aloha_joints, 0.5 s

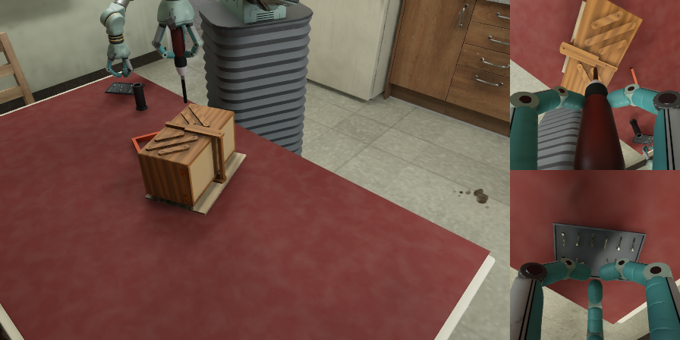R joints 84 36 -111 87 -115 74 -93, 532 -220 64, 3 3 -100, 58 -82 -1, 12, tips 0 -14 133, 12 7 132, -12 7 133. L joints 142 70 -126 94 -119 128 -16, 414 486 402, 1 0 -100, 99 16 1, 27, tips 0 24 132, 17 -11 131, -17 -11 131. Torso joints 401. Base. Camera 627 1545 835, -29 -74 -61, -93 38 -1
[2.480, 1.223, -2.198, 1.643, -2.083, 2.235, -0.276, 0.19, 0.000, 0.024, 0.132, 0.017, -0.011, 0.131, -0.017, -0.011, 0.131, 1.464, 0.634, -1.943, 1.526, -2.006, 1.286, -1.620, 0.08, 0.000, -0.014, 0.133, 0.012, 0.007, 0.132, -0.012, 0.007, 0.133, 0.401, 0.000, 0.000, 0.000]

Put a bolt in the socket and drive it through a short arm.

[2.482, 1.222, -2.198, 1.642, -2.083, 2.237, -0.277, 0.09, 0.000, 0.016, 0.129, -0.006, -0.001, 0.110, 0.005, -0.004, 0.114, 1.493, 0.631, -1.978, 1.536, -1.966, 1.227, -2.033, 0.08, 0.000, -0.014, 0.133, 0.012, 0.007, 0.132, -0.012, 0.007, 0.133, 0.401, 0.000, 0.000, 0.000]
